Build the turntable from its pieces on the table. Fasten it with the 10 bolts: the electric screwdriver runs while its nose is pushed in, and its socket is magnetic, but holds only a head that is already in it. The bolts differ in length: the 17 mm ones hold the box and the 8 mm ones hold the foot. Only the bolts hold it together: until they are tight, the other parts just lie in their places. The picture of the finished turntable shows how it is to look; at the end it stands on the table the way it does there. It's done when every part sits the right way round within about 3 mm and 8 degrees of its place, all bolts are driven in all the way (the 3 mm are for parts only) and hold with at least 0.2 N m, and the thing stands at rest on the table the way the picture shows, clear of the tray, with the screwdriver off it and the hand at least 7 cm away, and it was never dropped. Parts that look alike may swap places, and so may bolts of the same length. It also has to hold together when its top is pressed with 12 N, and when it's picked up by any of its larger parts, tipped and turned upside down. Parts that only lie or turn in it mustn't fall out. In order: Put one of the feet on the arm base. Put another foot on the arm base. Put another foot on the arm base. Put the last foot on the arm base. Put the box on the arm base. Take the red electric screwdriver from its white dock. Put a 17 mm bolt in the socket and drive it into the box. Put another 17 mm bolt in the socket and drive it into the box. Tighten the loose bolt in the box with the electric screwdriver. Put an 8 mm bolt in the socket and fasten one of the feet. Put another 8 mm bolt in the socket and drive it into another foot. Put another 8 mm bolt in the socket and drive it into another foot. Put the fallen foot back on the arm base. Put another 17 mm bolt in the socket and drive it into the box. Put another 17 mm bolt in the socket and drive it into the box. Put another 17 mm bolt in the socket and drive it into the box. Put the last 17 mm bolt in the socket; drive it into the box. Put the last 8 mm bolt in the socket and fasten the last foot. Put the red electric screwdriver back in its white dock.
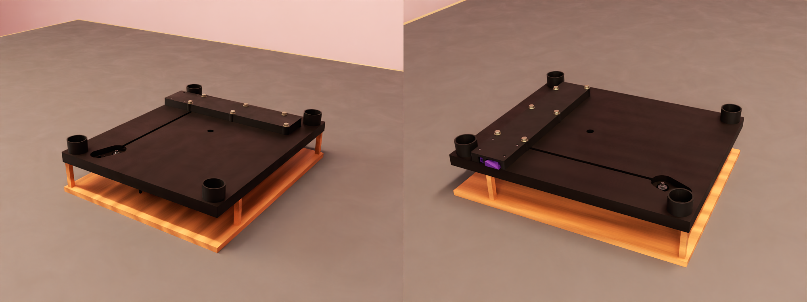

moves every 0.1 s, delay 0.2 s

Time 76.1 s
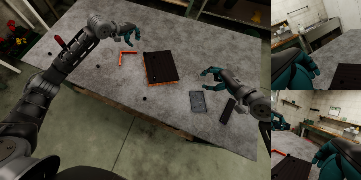C569 R581621308463587533494462592039t515520624i524574625m507574625r490540566e619604182 L501620369534594504438526426032t516477625i523430625m507430625r490460566e404612296

R462531498493505494500t500499500 L480477498501511487500
R463530497493505493500 L481476498500512486500
R464529497493506493500 L482476498500512486500
R464529498493506493500 L483476498500511487500
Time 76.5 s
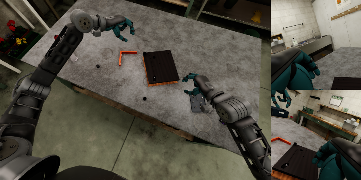C569 R565635307473593526498472596040t515520624i524574625m507574625r490540566e614612187 L493610368552585499433540438032t516477625i523430625m507430625r490460566e396611292

R463529498493505493500 L484478499499511488500
R461528498492505493500 L487481500499509490500
R461528497492506493500 L491486499499507492500
R462528497492506493500 L496493499
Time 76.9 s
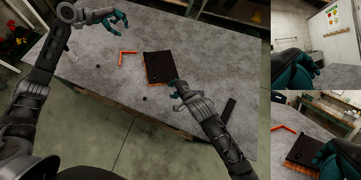C569 R549647305485597518504482598040t515519624i524574625m507574625r490540566e604623195 L486599367566574489432553449032t516477625i523430625m507430625r490460566e396612291

R464528497492505494500
R465530498493504495500 L500500500500500500500
R466530498494504495500
R472526498494504496500
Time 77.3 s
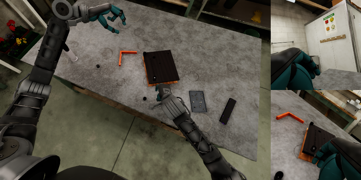C569 R534659304495600507511493599040t515519624i524574625m507574625r490540566e591632205 L485596367569571485433556451032t516477625i523430625m507430625r490460566e397613291

R480519498496503497500
R490511499498501498500
hold
hold
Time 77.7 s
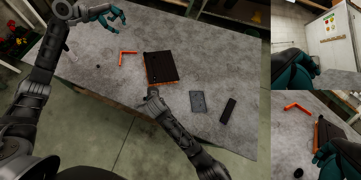C569 R523669303500600500516500599040t515519624i524574625m507574625r490540566e580637210 L485596367569571485433556451032t516477625i523430625m507430625r490460566e397613291

hold
hold
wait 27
R498502501
R495508503
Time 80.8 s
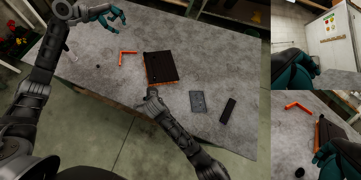C569 R523670303501600500515500599040t515519624i524574625m507574625r490540566e579637211 L485596367569571485433556451032t516477625i523430625m507430625r490460566e397613291

R492514505
R490518505e493501505
R491518505
R494515503
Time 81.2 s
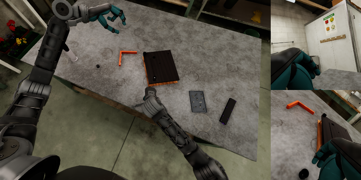C569 R520674305501600500515500599040t515519624i524574625m507574625r490540566e577638211 L485596367569571485433556451032t516477625i523430625m507430625r490460566e397613291

R497512500
R499510499
R500507500
R500503500
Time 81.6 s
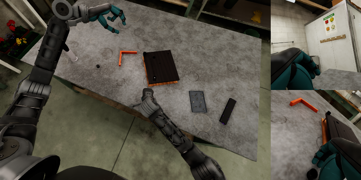C569 R518680305501600500515500599040t515519624i524574625m507574625r490540566e575638212 L485596366569571485433556451032t516477625i523430625m507430625r490460566e397613291

hold
hold
Rt500505500i500495500m500495500
hold
Ri500495500m500495500
